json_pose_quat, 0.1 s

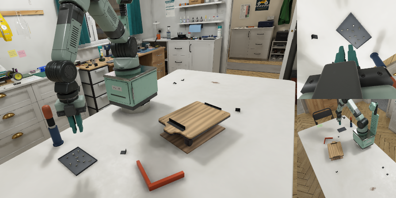R 132 -474 154, 0 0 -100, -62 -78 0, 12. Camera 717 -763 517, -57 71 -41, 80 59 -8
{"arm": {"position": [0.132, -0.474, 0.154], "rotation": [0.000, 0.944, -0.330, 0.002], "gripper": 0.012}}

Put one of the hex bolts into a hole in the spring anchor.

{"arm": {"position": [0.119, -0.488, 0.154], "rotation": [0.000, 0.912, -0.411, 0.002]}}
